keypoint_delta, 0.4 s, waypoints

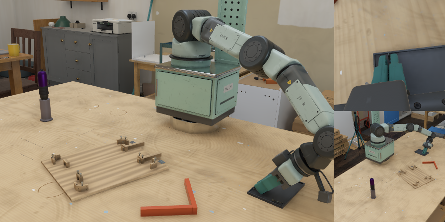R 258 464 763, -53 74 41, 62 0 79, 6. Camera 485, 1 33 95, 100 -2 0

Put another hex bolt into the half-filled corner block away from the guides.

R500493500504500505496500495
